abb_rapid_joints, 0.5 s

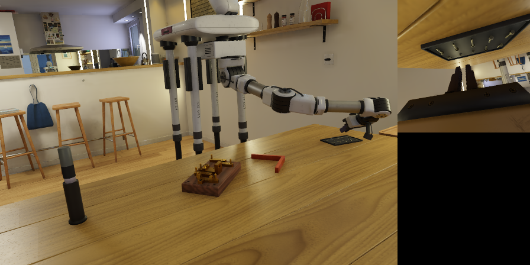R joints 7 74 -85 56 -54 106 72, 673 295 47, -79 26 -56, -31 -95 0, 11. Torso joints 592. Base. Camera 1423 -922 399, -84 49 -24, 52 85 -7
MoveAbsJ [7.2,73.7,-85.0,56.1,-54.1,106.0,72.0], vmax, fine, tool0;
g_MoveTo 10.8;
Set_torso [591.5];
Set_base [0.0,0.0,0.0];

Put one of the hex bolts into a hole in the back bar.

MoveAbsJ [5.8,72.1,-86.0,52.8,-55.2,106.0,68.9], vmax, fine, tool0;
Set_base [0.0,-0.2,0.0];
